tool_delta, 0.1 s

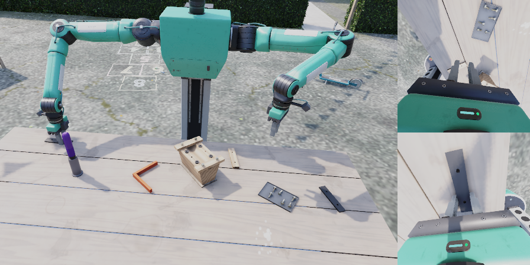R -663 884 1106, 1 100 0, 14 0 99, 30. L 337 647 911, -1 100 1, -55 0 -83, 22. Base. Camera 1659, 2 59 81, 100 -4 0

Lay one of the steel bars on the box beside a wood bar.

R492499479500495502470 L480511500497491493500 B500500500
